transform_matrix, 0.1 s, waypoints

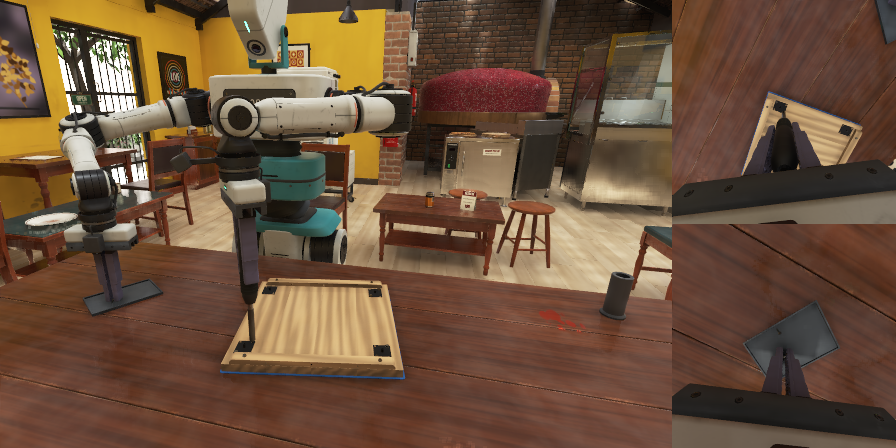R 469 -236 17, 0 0 -100, -32 95 0, 6. L 551 155 161, -1 1 -100, -77 -64 0, 30. Base. Camera 1078 443 440, -92 -23 -31, -24 97 1
right matrix: -0.946 -0.324 -0.002 0.469 -0.324 0.946 -0.002 -0.236 0.003 -0.002 -1.000 0.017; gripper: 0.006
left matrix: 0.644 -0.765 -0.007 0.551 -0.765 -0.644 0.010 0.155 -0.012 -0.001 -1.000 0.161; gripper: 0.030
base: 0.000 0.000 0.000

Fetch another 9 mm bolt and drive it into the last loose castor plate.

right matrix: -0.943 -0.332 -0.001 0.470 -0.332 0.943 -0.006 -0.236 0.003 -0.006 -1.000 0.017; gripper: 0.010
left matrix: 0.645 -0.764 -0.009 0.550 -0.764 -0.646 0.017 0.154 -0.019 -0.004 -1.000 0.161; gripper: 0.000
